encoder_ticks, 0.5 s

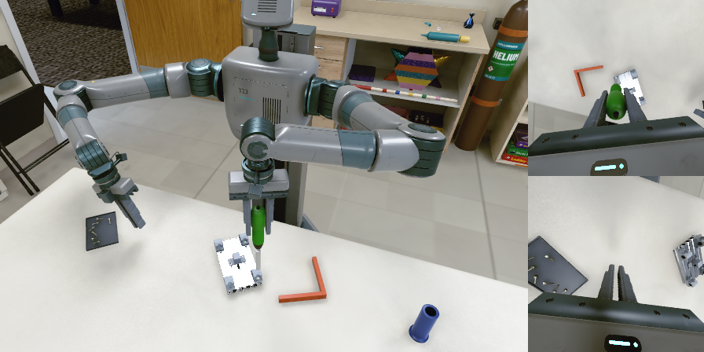R joints 84 59 -90 114 -83 73 -124, 530 -256 66, -4 31 -95, 7 95 31, 10. L joints 105 36 -89 106 -76 96 -84, 569 160 237, 0 0 -100, 43 -90 0, 36. Torso joints 607. Base. Camera 1135 379 889, -73 -27 -63, -35 94 1
3000,2723,1029,3345,1109,2880,639,10,3237,2460,1038,3253,1181,3137,1092,36,607,0,0,2048

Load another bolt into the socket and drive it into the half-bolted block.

3052,2784,972,3337,1006,2993,274,10,3244,2459,1042,3248,1189,3144,1090,26,601,0,0,2048
